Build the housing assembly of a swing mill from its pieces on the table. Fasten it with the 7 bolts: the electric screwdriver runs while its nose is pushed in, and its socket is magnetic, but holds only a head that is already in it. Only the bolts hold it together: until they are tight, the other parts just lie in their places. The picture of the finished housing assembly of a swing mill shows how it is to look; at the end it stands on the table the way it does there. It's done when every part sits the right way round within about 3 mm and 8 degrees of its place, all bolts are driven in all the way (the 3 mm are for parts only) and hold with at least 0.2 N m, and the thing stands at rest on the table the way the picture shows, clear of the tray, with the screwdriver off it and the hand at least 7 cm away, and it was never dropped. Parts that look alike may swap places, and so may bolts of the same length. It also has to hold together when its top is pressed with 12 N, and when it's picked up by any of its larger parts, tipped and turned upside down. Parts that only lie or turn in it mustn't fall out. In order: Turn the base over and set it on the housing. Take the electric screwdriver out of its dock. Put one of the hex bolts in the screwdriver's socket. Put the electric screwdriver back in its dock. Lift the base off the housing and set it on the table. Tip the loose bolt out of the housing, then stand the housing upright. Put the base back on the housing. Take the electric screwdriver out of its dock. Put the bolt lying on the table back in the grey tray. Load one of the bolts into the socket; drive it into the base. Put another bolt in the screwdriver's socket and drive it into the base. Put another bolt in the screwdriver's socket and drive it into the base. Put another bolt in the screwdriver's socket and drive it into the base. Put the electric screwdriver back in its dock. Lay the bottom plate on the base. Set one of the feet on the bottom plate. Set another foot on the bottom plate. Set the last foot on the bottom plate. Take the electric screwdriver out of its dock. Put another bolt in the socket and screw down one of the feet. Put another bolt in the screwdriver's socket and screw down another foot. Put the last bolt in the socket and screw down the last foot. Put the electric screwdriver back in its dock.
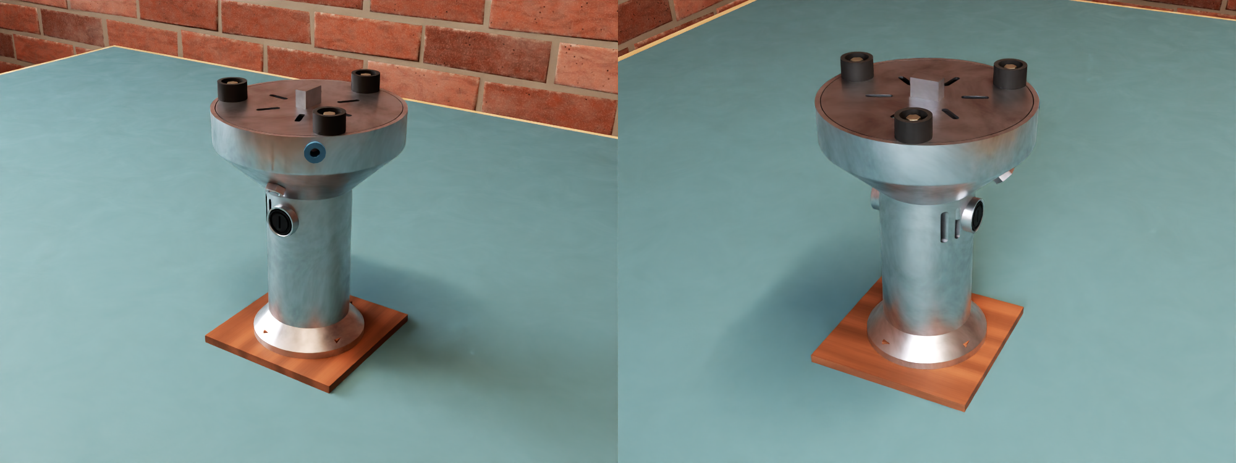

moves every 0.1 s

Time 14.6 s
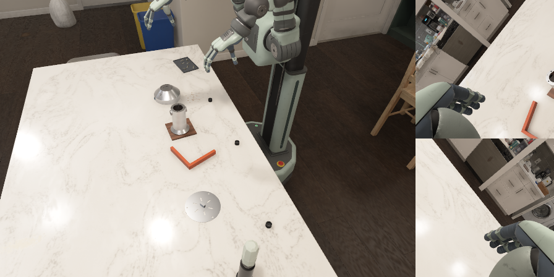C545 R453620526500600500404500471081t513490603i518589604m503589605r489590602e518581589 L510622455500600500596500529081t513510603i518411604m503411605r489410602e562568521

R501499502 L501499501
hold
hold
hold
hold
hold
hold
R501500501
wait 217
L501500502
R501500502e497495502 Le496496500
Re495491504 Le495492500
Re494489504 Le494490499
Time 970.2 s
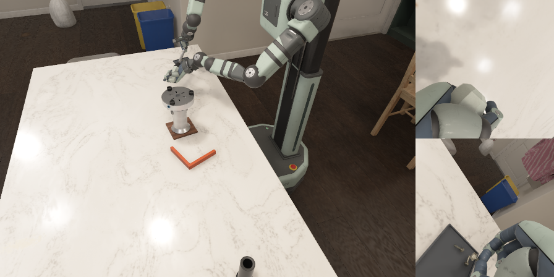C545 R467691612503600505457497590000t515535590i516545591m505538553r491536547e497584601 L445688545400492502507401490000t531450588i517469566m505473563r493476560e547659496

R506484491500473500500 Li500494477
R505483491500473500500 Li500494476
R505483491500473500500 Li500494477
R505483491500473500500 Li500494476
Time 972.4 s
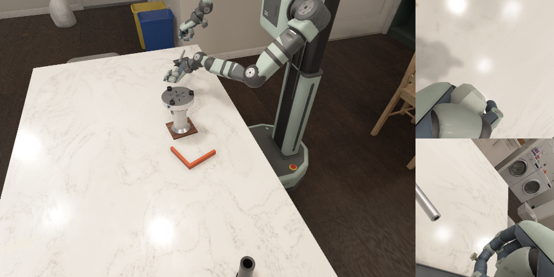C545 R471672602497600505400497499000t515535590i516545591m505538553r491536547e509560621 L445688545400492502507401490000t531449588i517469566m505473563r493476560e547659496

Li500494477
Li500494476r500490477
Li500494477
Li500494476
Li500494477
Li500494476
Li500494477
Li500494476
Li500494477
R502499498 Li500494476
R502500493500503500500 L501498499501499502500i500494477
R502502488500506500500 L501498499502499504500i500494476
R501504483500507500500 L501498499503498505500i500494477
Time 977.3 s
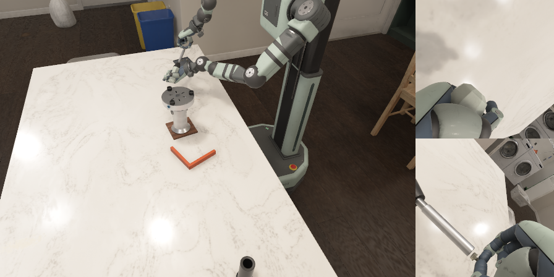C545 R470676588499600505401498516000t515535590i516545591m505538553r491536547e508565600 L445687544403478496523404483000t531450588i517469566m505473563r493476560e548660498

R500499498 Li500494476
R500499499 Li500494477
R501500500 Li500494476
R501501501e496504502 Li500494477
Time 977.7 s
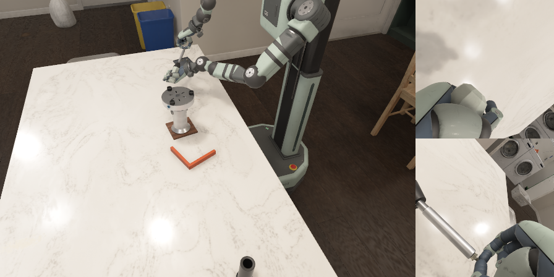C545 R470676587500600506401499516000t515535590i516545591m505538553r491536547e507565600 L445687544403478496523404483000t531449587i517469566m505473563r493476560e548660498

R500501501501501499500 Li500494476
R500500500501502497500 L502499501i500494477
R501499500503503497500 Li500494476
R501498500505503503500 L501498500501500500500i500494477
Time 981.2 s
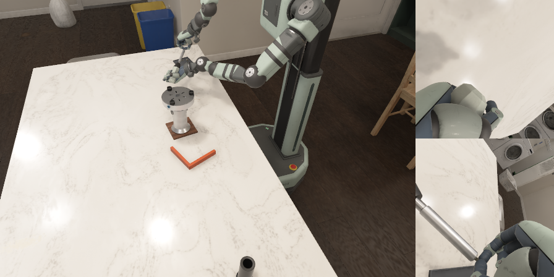C545 R470676587503598520404497529000t515535590i516545591m505538553r491536547e509568590 L445687544403477496523404483000t531450588i517469566m505473563r493476559e548660498

R503497505497497501500 Li500494477
R503498505495495502500 Li500494476
R503498504493494502500 Li500494477
R502499502492494501500 Li500494476
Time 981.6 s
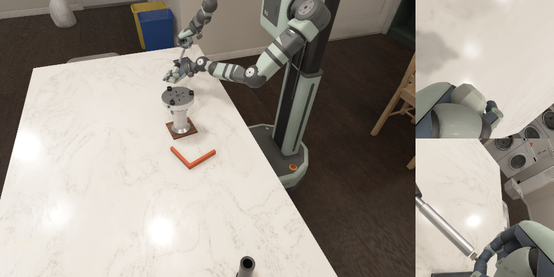C545 R471676588500599511402498521000t516535590i516545591m505538553r491536547e508565595 L445687544403477496523404483000t531450588i517469566m505473563r493476559e548660498

R501499501494494501500 Li500494477
R501499500496496501500 Li500494476
Li500494477
Li500494476
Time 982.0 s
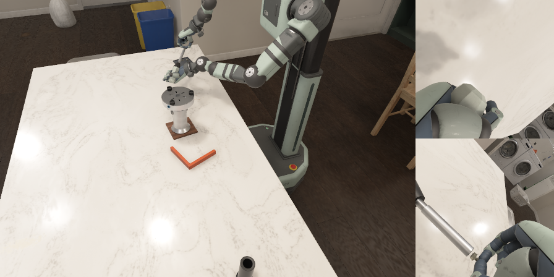C545 R470676588499600506401498517000t516535590i516545591m505538553r491536547e507564600 L445687544403477496523404483000t531450588i517469566m505473563r493476559e548660498

Rt501510494 Li500494477
Li500494476
R501500500 Li500494477
Li500494476
Li500494477
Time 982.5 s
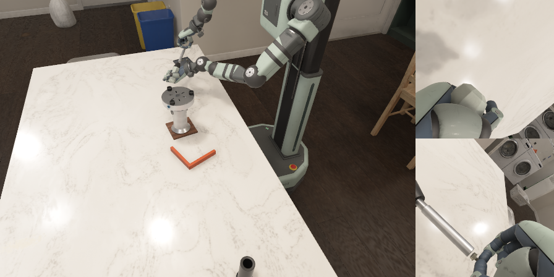C545 R470676588499600506401498517000t515535590i516545591m505538553r491536547e507565600 L445687544403477496523404483000t531450588i517469566m505473563r493476559e548660498

Li500494476
Li500494477
Li500494476
Li500494477r500490478
Li500494476
Li500494477
Li500494476
Li500494477
Li500494476
Lt497489494i500494477
Li500494476
Li500494477
Li500494476
Li500494477
Li500494476
Li500494477
Lt497489493i500494476
Li500494477r499490478
Li500494476
Li500494477
Li500494476
Li500494477
Li500494476
Li500494477
R501499500499500500500 Li500494476
R501499500497498498500 Li500494477
R501499499496497497500 Li500494476
Li500494477
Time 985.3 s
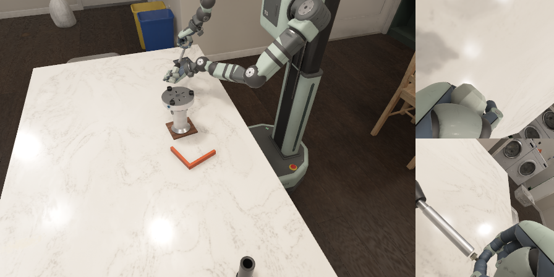C545 R470676588501600502401501515000t515535590i516545591m505538553r491536547e507564604 L445687544403477496523404483000t531449587i517469566m505473563r493476559e548660498

R500499499 Li500494476
R500500498 Li500494477
R500501499 Li500494476
Li500494477
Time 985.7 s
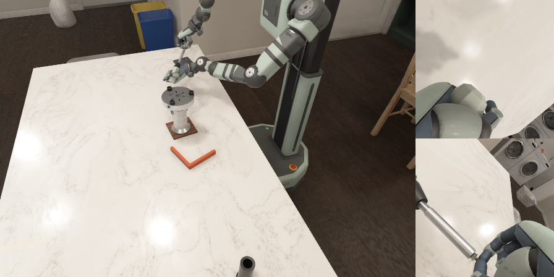C545 R470676587502600502401501514000t515535590i516545591m505538553r491536547e506564605 L445687544403477496523404483000t531449587i517469566m505473563r493476559e548660498

R500500500500500499500i503488491 Li500494476
R500501500501502496500 Li500494477
R501501500503504497500 Li500494476
R502500500506503504500 Li500494477
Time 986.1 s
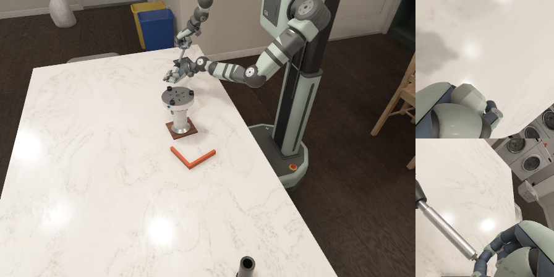C545 R469677588505600503401505516000t515535590i516545591m505538553r491536547e506565604 L445687544403477496523404483000t531449587i517469566m505473563r493476560e548660498

R502499500508502509500 Li500494476
R503498498509502511500 Li500494477
R503498498508503508500 Li500494476
R502498498504505497500 Li500494477
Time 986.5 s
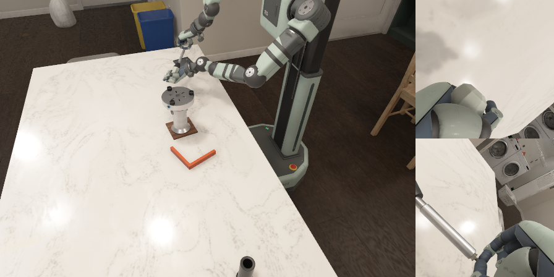C545 R470676588493599515402490520000t515535590i516545591m505538553r491536547e509568590 L445687544403477496523404483000t531449587i517469566m505473563r493476559e548660498

R501498500500507488500 Li500494476
R500499501497507484500 Li500494477
R500499501496505487500 Li500494476
R501499499499500499500 Li500494477
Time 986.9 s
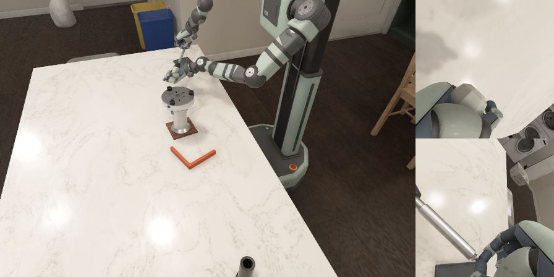C545 R470676588513598513405509530000t515535590i516545591m505538553r491536547e507566597 L445687544403477496523404483000t531449587i517469566m505473563r493476559e548660498

R502499498503497508500
R503499498502497507500
R502499499
Rt500510495
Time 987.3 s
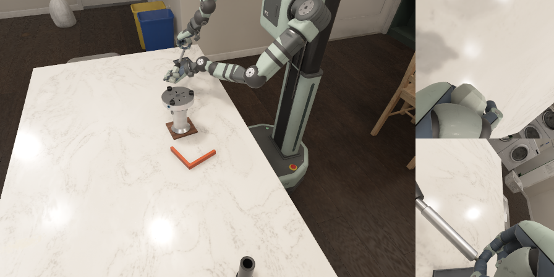C545 R470676587505599516404501526000t515535590i516545591m505538553r491536547e508566594 L445687544403477496523404483000t531449587i517469566m505473563r493476559e548660498

hold
hold
hold
hold
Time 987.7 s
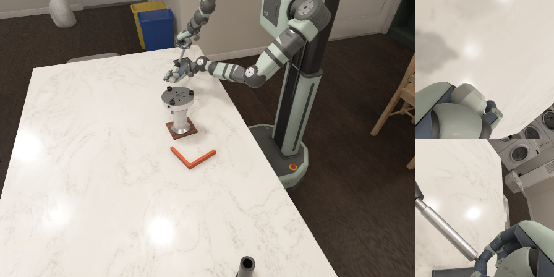C545 R470676587505599515404501526000t515535590i516545591m505538553r491536547e508566594 L445687545403477496523404483000t531449587i517469566m505473563r493476559e548660498

Li500495476
Li500494477
Lt498489494i500495476
Li500494477
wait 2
Li500495476
Li500494477
Li500495476
Li500494477
Li500495476
Li500494477
Li500495476
Rt500508496i502490493 Li500494477
Rt500503498i501495497 Li500495476
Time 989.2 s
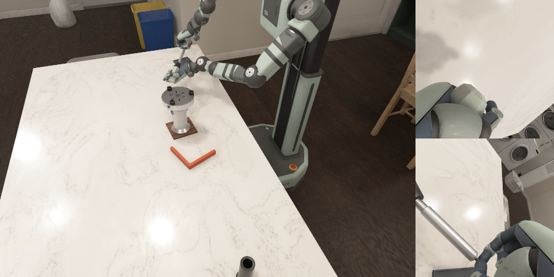C545 R470676587505599516404501526000t515535590i516545591m505538553r491536547e508566594 L445687545403477496523404483000t531450588i517469566m505473563r493476559e548660498

Rt500499500i500501500 Li500494477
Li500495476
Rt500499500i500501500 Li500494477
Rt500499500i500501500 Li500495476
Rt500497500i500503500 Li500494477
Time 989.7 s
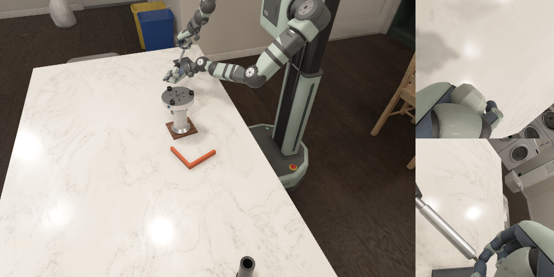C545 R470676587505599516404501526000t515533590i516546591m505538553r491536547e508566594 L445687544403477496523404483000t531450588i517469566m505473563r493476559e548660498

Rt500494500i499506500m500499502r500499502 Li500495476
Rt500494500m500499505r500499504 Li500494477
Rt499495500i499504500r500499504 Li500495476
Rm500500505r500499505 Li500494477
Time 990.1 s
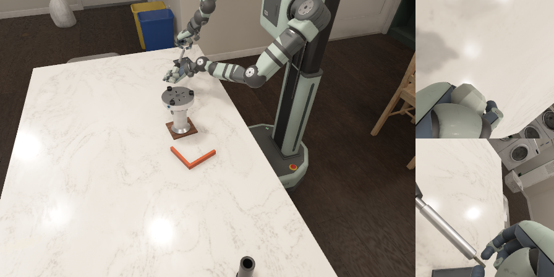C545 R470676587505599516404501526005t515527590i515552591m505537557r492535551e508566594 L445687544403477496523404483000t531450588i517469566m505473563r493476559e548660498

Rm500500505r500499504 Li500495476
Rr500499504 Li500494477
Rm500500502
Rm500500501
Rm500500501
hold
Li501495476
Li501494477
Li500495476
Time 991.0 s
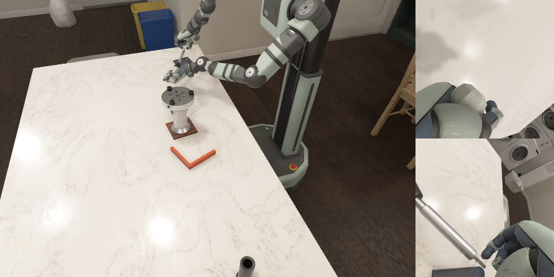C545 R470676587505599516404501526006t514526590i515553592m505536562r492534555e508566594 L445687544403477496523404483000t531450588i517469566m505473563r493476559e548660498

Li500494477
hold
Lr500490478
hold
hold
hold
hold
hold
hold
hold
hold
Lt497489494
hold
hold
hold
Li500494476
Li500494477r499490478
Li500494476m501490479
Lt497487492i500494477
Lt497489493i500494476
Li500494477
Li500494476
Li500494477
Li500494476
Li500494477
hold
Lm500490479
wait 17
R501496500 L500499495
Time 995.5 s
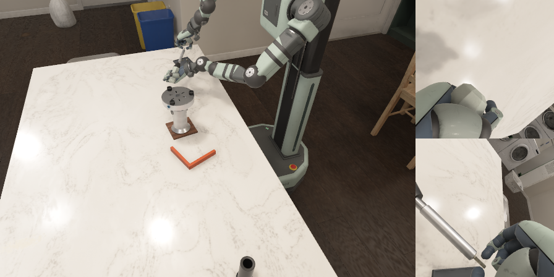C545 R470676587505599516404501526006t514526590i515553592m505536562r492534555e508566594 L445687544403477496523404483000t531449587i517469566m505473563r493476559e548660498

R501491499 L497499488
R502485499e504492506 L496494480498501501500
R502479499 L497487474494502504500
R504479492498497501500 L500478475488503508500
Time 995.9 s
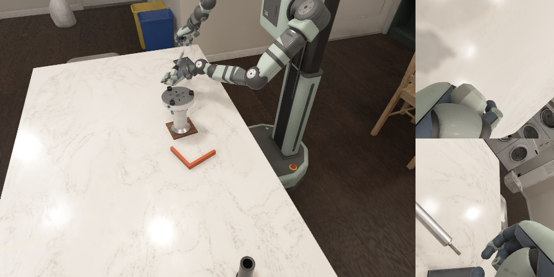C545 R470670587505599516404501526006t514526590i515553592m505536562r492534555e511562596 L443685536403474499526404487000t531449587i517469566m505473563r493476559e548658492

R506482481495492503500 L504469479482504512500
R509486473492489505500 L506464482479505514500
R512488468491488505500 L506461482478506515500
R513489465490487505500 L507461483478506515500
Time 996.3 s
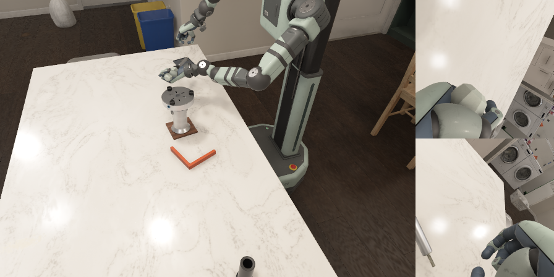C545 R473664576498600505401497512006t514526590i515553592m505536562r492534555e515557597 L445669528411457517545412514000t531449587i517469566m505473563r493476559e548651481

R512489465490487505500 L507460483479506515500e503485478
R512490466490487505500 L507460483479506515500
R512491467491487505500 L507459483479505515500t498489494
R511491467491487505500 L506459484478505515500
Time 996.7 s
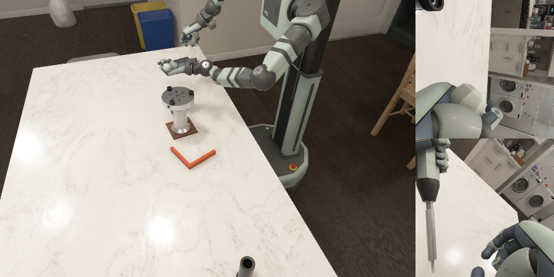C545 R478659559490599490401490493006t514526590i515553592m505536562r492534555e518554596 L449652521425448540566433535000t531449587i517469566m505473563r493476559e550643470

R511491468490487505500 L506460483478506515500
R510491469490487506500 L506460483478506515500
R509491470490487506500 L506461484478506515500
R510491471490487505500e491507508 L507460484478506515500
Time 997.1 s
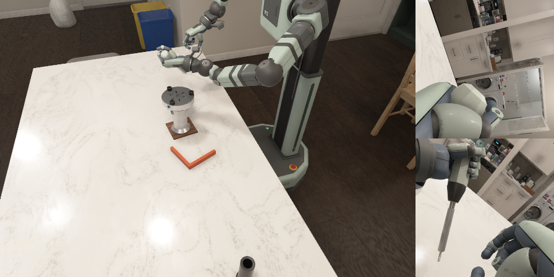C545 R482656544486595473405479475006t514526590i515553592m505536562r492534555e517555596 L451635514442450564581465547000t531449588i517469566m505473563r493476559e553632461

R510490472491488505500 L507459483478506515500
R509489473491488505500 L507459484479506515500
R509490474492489504500 L506460485479506515500
R508492478493491503500 L504464486480505513500
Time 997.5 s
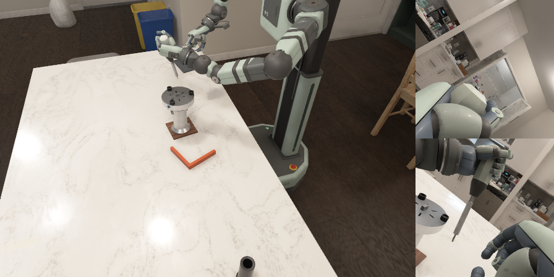C545 R486651531486590458413469462006t514526590i515553592m505536562r492534555e514557598 L455618507459463583589501545000t531449588i517469566m505473563r493477559e557620454

R506493481493492503500 L504468487483504511500
R505495484494493503500 L504482491487503508500
R505497487496494502500 L503498495491502506500
R504497490497495502500 L502509499
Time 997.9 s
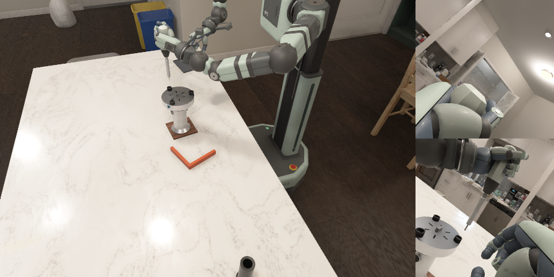C545 R488649523488586450419462456006t514526590i515553592m505536562r492534555e512560599 L456611503467476591590522538000t531449588i517469566m505473563r493477559e558615452

R504497493497496501500 L501511501
R504498496 L501507502499500500500
Lr500489478
hold
